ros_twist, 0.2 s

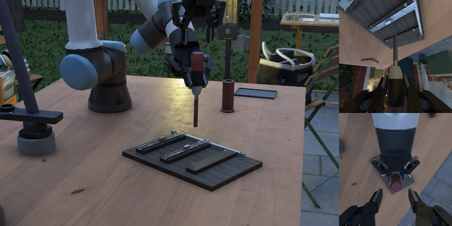R 430 56 1087, -2 4 -100, 87 49 0, 55. L 426 66 972, 41 -70 -58, 86 50 0, 31. Camera 687 -1263 1324, -23 92 -31, 97 24 0

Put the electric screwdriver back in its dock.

right_twist: {linear: {x: 0.000, y: 0.002, z: 0.017}, angular: {x: 0.00, y: 0.00, z: 0.00}}
right_gripper: {position: 0.055}
left_twist: {linear: {x: 0.000, y: 0.000, z: 0.000}, angular: {x: 0.00, y: 0.00, z: 0.00}}
left_gripper: {position: 0.010}
